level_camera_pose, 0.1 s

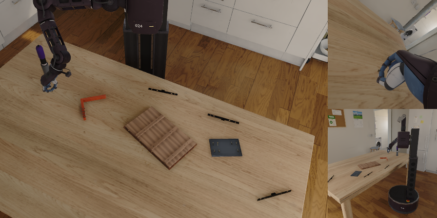R -512 1139 987, -2 100 -1, -83 -2 -55, 0, tips 15 34 90, 16 45 91, 6 38 55, -8 36 48, -18 34 45. Base. Camera 1208, 4 79 62, 100 -6 0
R372785497498600499417498445000t500500500i500500500m500500500r500500500l500500500 B500500500

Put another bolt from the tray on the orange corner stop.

R380786494497600496433495425000t500502500i501496497
